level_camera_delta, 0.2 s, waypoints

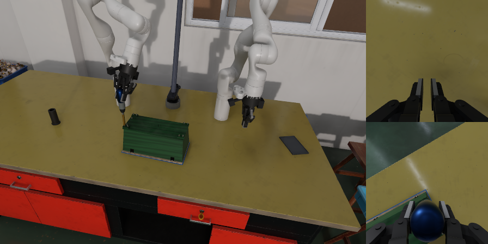R -253 498 894, -28 90 -32, -75 0 66, 35. L 310 577 836, 0 100 0, 0 0 100, 11. Camera 809, 3 58 82, 100 -5 0

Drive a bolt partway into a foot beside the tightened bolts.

R501500499500520500490 L500500500
